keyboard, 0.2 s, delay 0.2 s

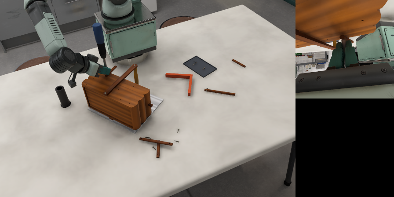R -232 732 915, 50 68 54, -74 1 68, 10. Camera 920, -5 70 71, 100 8 0

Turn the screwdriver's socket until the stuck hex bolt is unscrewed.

> d1 q8 x10
